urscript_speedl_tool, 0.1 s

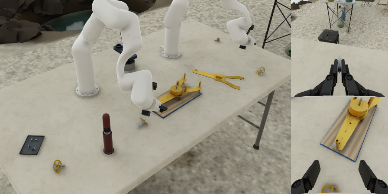R 49 953 1177, 23 73 64, 94 0 -33, 89. L 710 938 1864, 54 47 69, 79 0 -62, 8. Camera 1020, 1 60 80, 100 -2 0

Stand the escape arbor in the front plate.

speedl(in_tool([0.000, 0.000, 0.000, 0.00, 0.00, 0.00]), a=5) # right
rq_move(0) # right
speedl(in_tool([-0.041, -0.016, -0.161, -0.08, -0.29, 0.01]), a=5) # left
rq_move(255) # left
